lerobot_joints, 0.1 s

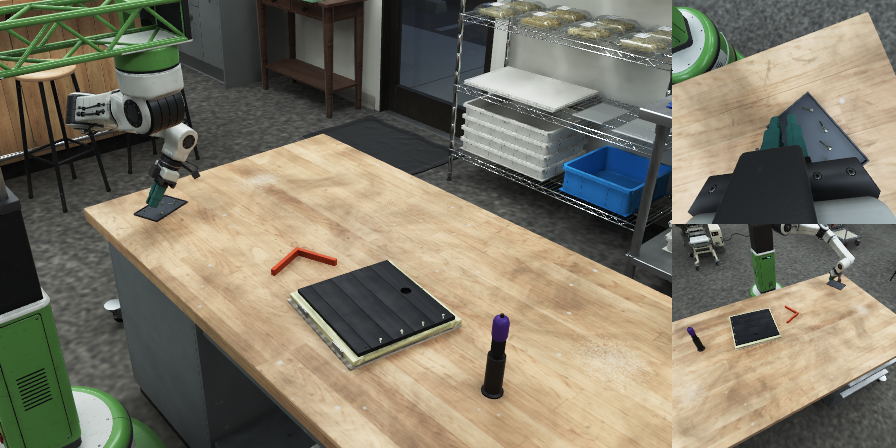R joints -101 76 115 82 -67 -94 -161, 467 409 53, -52 7 -85, 15 99 -1, 11. Torso joints 470. Base. Camera -331 -1471 1077, 55 68 -49, 77 -63 -1
{"j1.pos": -100.9, "j2.pos": 75.8, "j3.pos": 114.9, "j4.pos": 82.5, "j5.pos": -67.3, "j6.pos": -94.0, "j7.pos": -160.6, "grip.pos": 12, "t1.pos": 470.1, "forward.pos": 0.0, "left.pos": 0.0, "turn_left.pos": 0.0}

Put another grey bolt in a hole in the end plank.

{"j1.pos": -93.2, "j2.pos": 73.9, "j3.pos": 116.4, "j4.pos": 74.5, "j5.pos": -66.7, "j6.pos": -99.3, "j7.pos": -161.1, "grip.pos": 12, "t1.pos": 470.1, "forward.pos": 0.0, "left.pos": 0.0, "turn_left.pos": 0.0}
